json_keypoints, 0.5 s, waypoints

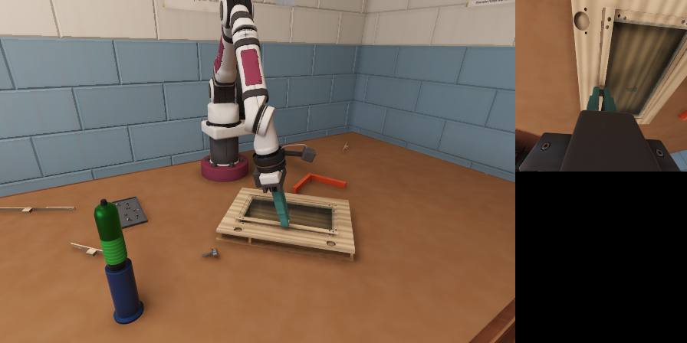R 429 -48 58, 11 24 -97, -71 70 9, 7. Camera 873 -397 426, -78 48 -40, 52 86 2
{"arm": {"points": [416.1, -76.8, 174.1, 438.7, -57.6, 57.1, 419.6, -39.0, 59.5]}}

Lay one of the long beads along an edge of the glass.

{"arm": {"points": [414.7, -77.4, 168.7, 436.1, -56.5, 52.1, 421.7, -42.4, 53.7]}}
